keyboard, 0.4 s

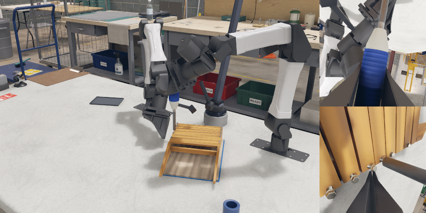R 5 575 1110, -22 77 -60, -10 -63 -77, 3. L 41 398 1097, -62 47 62, -70 3 -72, 37. Camera 618, -1 38 92, 100 2 0

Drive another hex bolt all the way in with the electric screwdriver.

L> f1 x10
